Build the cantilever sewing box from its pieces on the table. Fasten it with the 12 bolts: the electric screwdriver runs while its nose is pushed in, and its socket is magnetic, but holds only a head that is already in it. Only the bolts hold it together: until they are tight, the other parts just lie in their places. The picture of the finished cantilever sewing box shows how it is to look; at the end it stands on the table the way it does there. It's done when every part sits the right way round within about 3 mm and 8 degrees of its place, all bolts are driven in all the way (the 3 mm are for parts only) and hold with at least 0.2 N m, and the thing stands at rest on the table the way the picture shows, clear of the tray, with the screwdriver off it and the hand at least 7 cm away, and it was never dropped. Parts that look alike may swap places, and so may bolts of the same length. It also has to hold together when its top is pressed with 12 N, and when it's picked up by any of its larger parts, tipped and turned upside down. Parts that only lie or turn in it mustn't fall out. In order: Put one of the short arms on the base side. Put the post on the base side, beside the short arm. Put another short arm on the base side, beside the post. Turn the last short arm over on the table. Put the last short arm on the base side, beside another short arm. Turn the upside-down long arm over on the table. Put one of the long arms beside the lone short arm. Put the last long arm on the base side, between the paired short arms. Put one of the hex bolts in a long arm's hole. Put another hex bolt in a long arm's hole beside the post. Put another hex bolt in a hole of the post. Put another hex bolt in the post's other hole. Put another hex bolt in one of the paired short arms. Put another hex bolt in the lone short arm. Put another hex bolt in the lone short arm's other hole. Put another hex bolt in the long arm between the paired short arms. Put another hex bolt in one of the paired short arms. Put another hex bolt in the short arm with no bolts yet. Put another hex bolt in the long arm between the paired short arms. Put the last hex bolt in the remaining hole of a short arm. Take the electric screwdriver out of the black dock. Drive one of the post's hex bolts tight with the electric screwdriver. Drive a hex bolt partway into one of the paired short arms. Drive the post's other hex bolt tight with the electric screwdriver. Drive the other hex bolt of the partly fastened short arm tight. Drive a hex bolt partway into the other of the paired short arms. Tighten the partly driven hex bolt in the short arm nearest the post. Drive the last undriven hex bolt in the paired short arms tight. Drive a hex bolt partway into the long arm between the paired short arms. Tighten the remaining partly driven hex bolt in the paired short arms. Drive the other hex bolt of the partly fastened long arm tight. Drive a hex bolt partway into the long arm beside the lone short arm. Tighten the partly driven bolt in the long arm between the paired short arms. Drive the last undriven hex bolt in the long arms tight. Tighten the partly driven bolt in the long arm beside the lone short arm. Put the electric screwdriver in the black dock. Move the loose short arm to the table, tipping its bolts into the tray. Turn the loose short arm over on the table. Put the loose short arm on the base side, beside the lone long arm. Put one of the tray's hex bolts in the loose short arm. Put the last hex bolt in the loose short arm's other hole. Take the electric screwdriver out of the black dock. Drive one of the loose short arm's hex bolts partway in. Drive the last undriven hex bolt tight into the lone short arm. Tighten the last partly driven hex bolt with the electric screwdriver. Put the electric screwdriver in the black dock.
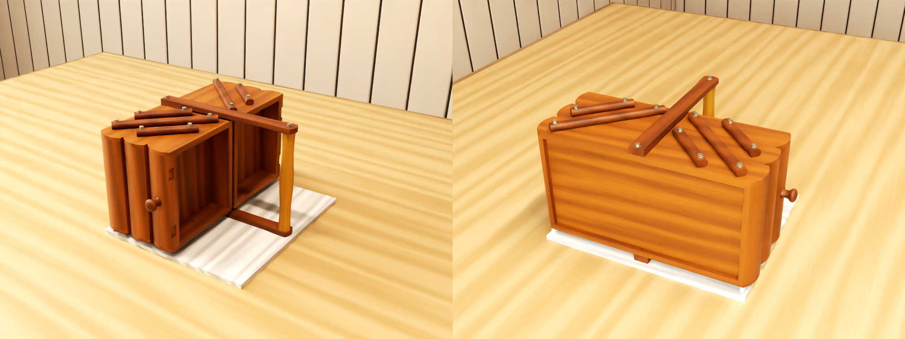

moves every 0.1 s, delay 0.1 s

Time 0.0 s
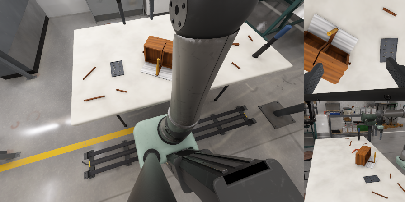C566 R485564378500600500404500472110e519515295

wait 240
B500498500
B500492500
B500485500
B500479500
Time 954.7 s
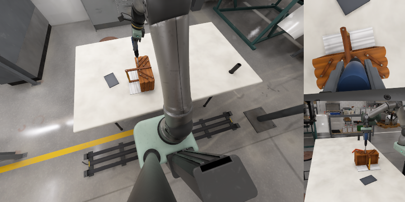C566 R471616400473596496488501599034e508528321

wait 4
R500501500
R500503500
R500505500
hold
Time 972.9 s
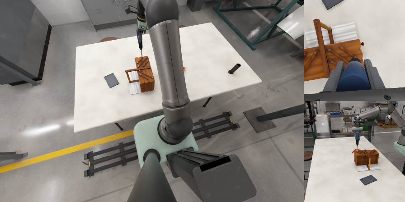C566 R477619424473596496488500599034e507542339

R500504500
R500505500
hold
hold
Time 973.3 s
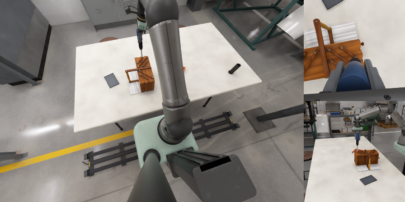C566 R477619424473596496488500599034e507542339

hold
R500505500
hold
hold
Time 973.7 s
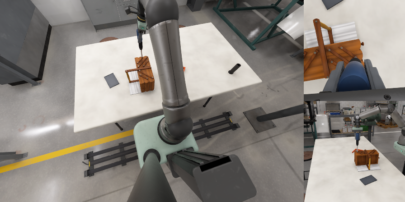C566 R477619424473596496488500599034e507542339

hold
R500505500
hold
hold
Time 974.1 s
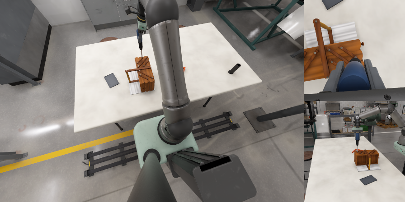C566 R477620424473596496488500599034e507542339

hold
hold
R500505500
hold
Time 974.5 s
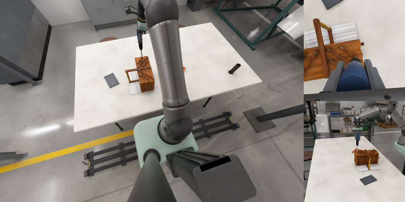C566 R477620424473596496488500599034e507542339

hold
R500505500
hold
R500505500
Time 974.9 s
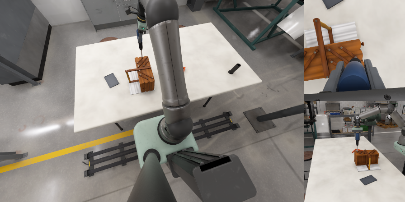C566 R477620424473596496488500599034e507542339

hold
R500506500
hold
hold
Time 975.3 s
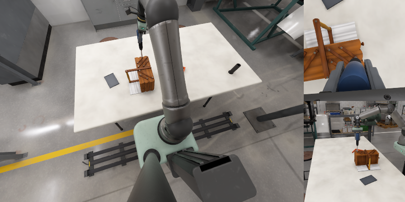C566 R477620424473596496488500599034e507542339

hold
hold
R500506500
hold
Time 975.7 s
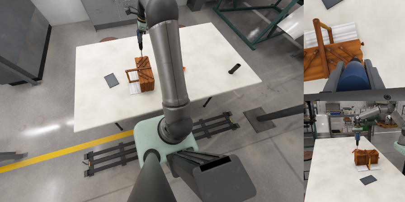C566 R477620424473596496488500599034e507542339

hold
hold
hold
hold
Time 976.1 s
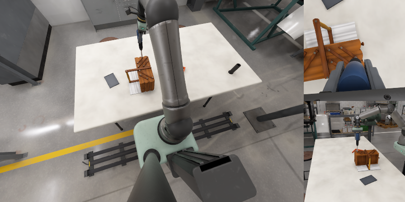C566 R477620424473596496488500599034e507542339

hold
hold
hold
hold
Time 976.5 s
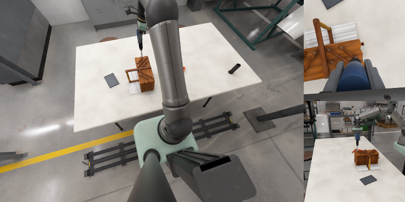C566 R477620424473596496488500599034e507542339

hold
hold
hold
hold
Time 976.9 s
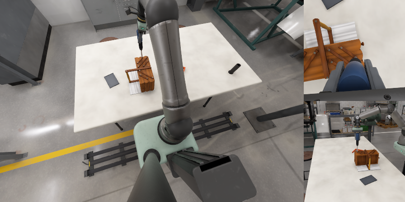C566 R477620424473596496488500599034e507542339

hold
hold
hold
hold
hold
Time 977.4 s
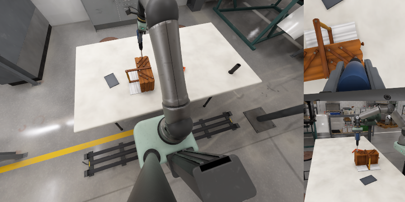C566 R477620424473596496488500599034e507542339

R500505500500499500500
R500504500500497500500
R500502500500495500500
R500501499500493500500
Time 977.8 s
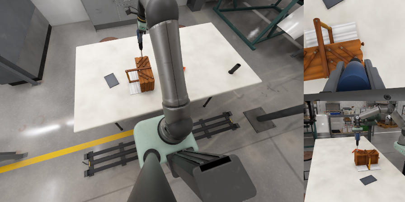C566 R477620424473596495485501599034e507542340

R500501500500493500500
R500500500500495500500
R500499500500497500500
R500498500
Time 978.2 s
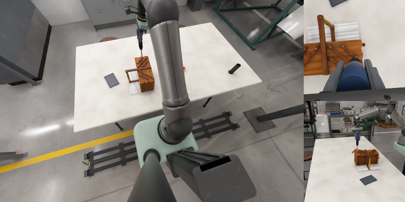C566 R477619423474596493477501597034e508543340

R500497500
R500496500
hold
hold
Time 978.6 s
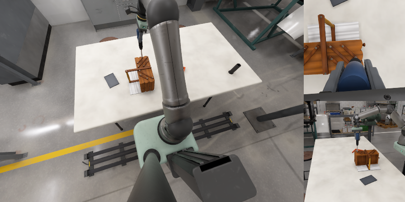C566 R477619423474596493476501597034e508543340

hold
hold
hold
hold
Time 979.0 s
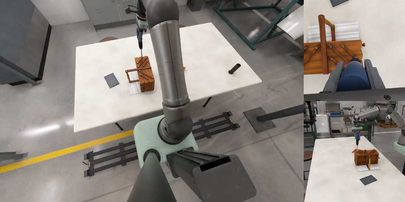C566 R477618423474596493476500597034e508543340

hold
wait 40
R500497500
R500492500500501500500
R501488500500504500500
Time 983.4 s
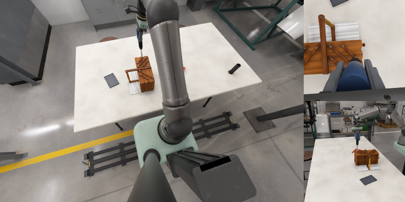C566 R477618423474596493476501597034e508543340

R504490500500509500500
R509494500500513499500
R515496500500516499500
R518497500500517500500
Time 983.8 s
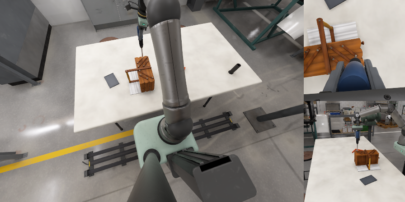C566 R480614424474596497491501600034e509539337

R517499500500516500500
R514499500500513500500
R509500500500510500500
R507500500500509499500
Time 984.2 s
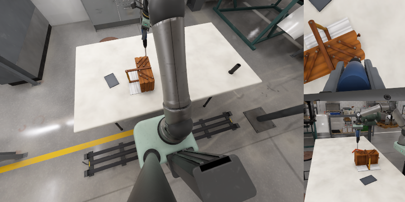C566 R486614424473596503514501599034e510536334

R504500500500507499500
R503500500500505500500
R502501501500504500500
R502500501500504500500
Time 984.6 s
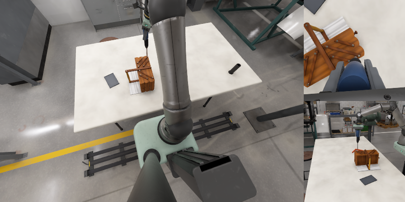C566 R488615424474597506524501597034e510536333

R500500500
R500500500501502500500
R500501500
R500501499500500500500
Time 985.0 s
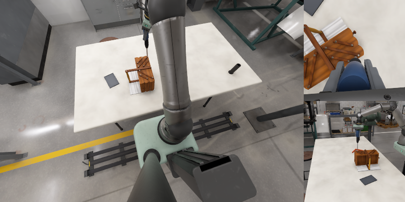C566 R488615424475596507527500596034e510535332

hold
hold
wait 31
R500499501
R500499503
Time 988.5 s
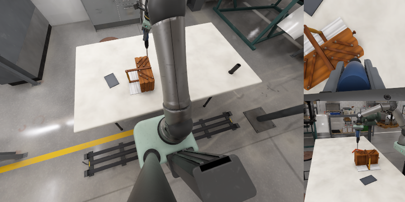C566 R488616424475596507527500596034e510536333

R500500504
R500500504
R499499504
R499498504
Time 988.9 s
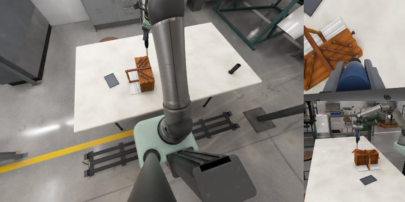C566 R488616426475597507527500596034e509537334

R500499503
R500499502
hold
hold
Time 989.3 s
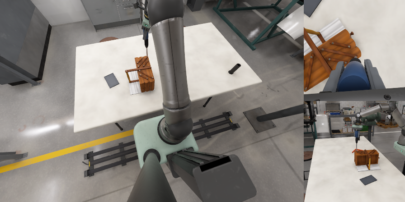C566 R487616427475596507527500596034e509538335

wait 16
R500499500
R499500500
hold
hold
hold
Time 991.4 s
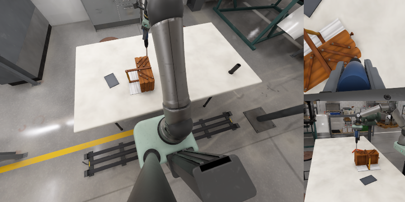C566 R487616427475596507527500596034e509538335

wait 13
R500500500
R500502500e501505500
R500502500
hold
hold
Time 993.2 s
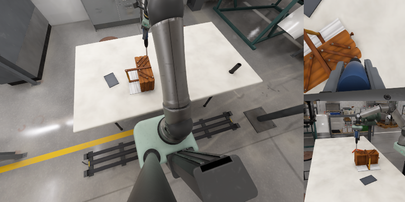C566 R487615427474596507527500596034e509538335

hold
hold
hold
hold
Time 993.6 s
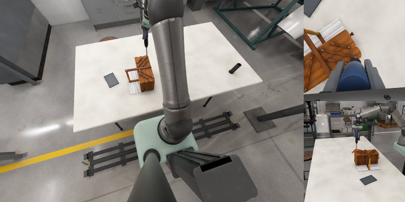C566 R487616427475596507527500596034e509538335

hold
hold
hold
hold
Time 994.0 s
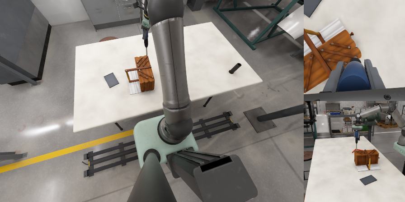C566 R487616427475596507527500596034e509538335

hold
hold
hold
hold
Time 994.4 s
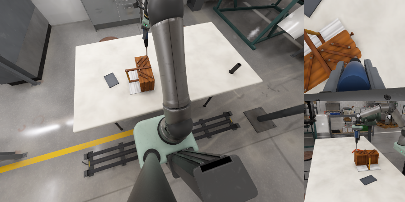C566 R487616427475596507527500596034e509538335

hold
hold
R499500500
R498501501
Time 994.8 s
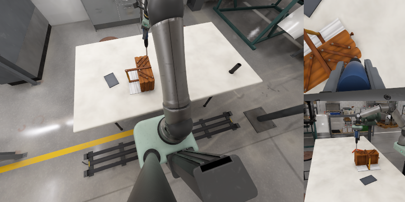C566 R487616427475596507527500596034e509538335

R498501501
hold
R501501499
R503501497
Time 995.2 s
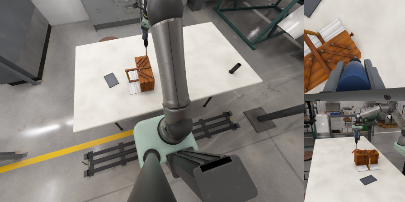C566 R487616427474596507527500596034e509538335

R504501496
hold
R499500501
R496500502
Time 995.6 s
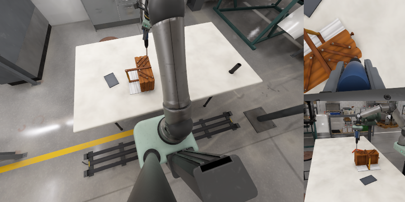C566 R487616426474596507527500596034e509537335

R496500502
hold
R500500499
R502500498
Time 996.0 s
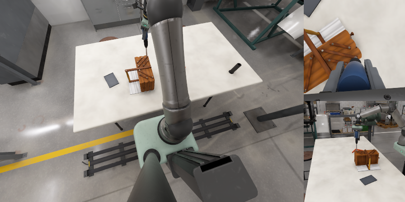C566 R487616427475597507527500596034e509538335

hold
R500500500
R500500501
hold
